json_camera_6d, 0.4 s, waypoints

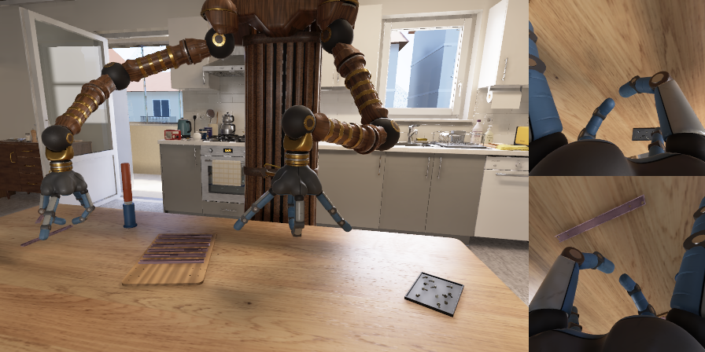R -646 158 988, 0 98 20, 99 -3 15, 19, tips 0 -19 163, 146 0 157, 0 19 163, -146 0 158. L 78 146 779, -1 98 20, -4 -20 98, 19, tips 0 19 163, 146 0 157, 0 -19 163, -140 0 163. Base. Camera 408, 1 -98 -20
{"right": {"position": [-0.646, 0.158, 0.988], "rotation": [-0.155, -0.195, 0.968, 0.988, -0.028, 0.152], "gripper": 0.019, "thumb": [0.000, -0.019, 0.163], "index": [0.146, 0.000, 0.157], "middle": [0.000, 0.019, 0.163], "ring": [-0.146, 0.000, 0.158]}, "left": {"position": [0.078, 0.146, 0.779], "rotation": [-0.999, -0.004, -0.045, -0.043, -0.202, 0.979], "gripper": 0.019, "thumb": [0.000, 0.019, 0.163], "index": [0.146, 0.000, 0.157], "middle": [0.000, -0.019, 0.163], "ring": [-0.140, 0.000, 0.163]}, "base": [0.000, 0.000, 0.000]}

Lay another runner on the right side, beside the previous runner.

{"right": {"position": [-0.756, 0.147, 1.036], "rotation": [0.249, -0.189, 0.950, 0.968, 0.058, -0.243], "gripper": 0.019, "thumb": [0.000, -0.020, 0.163], "index": [0.146, 0.000, 0.158], "middle": [0.001, 0.019, 0.163], "ring": [-0.145, 0.000, 0.157]}, "left": {"position": [0.078, 0.146, 0.779], "rotation": [-0.999, -0.004, -0.045, -0.043, -0.202, 0.978], "gripper": 0.019, "thumb": [0.000, 0.018, 0.163], "index": [0.146, 0.000, 0.157], "middle": [0.000, -0.019, 0.163], "ring": [-0.146, 0.000, 0.157]}, "base": [0.000, 0.000, 0.000]}
